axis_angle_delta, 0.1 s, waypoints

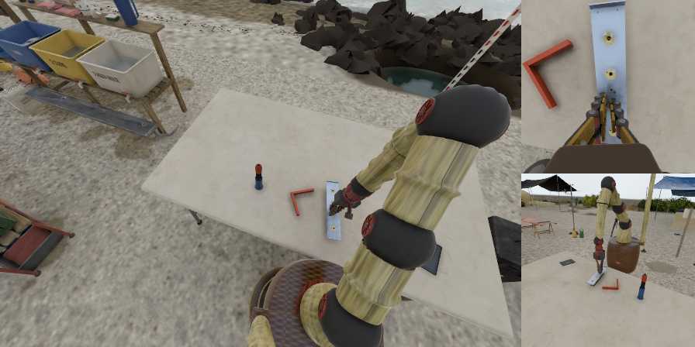R 451 -94 72, 3 7 -100, -2 -100 -7, 6. Base. Camera 46 201 983, 52 8 -85, 16 -99 0

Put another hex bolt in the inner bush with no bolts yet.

position: 0.0 0.0 -0.2; rotation: 0.14 0.99 0.00 3.1; gripper: 0.0
base: 0.0 -0.1 0.0
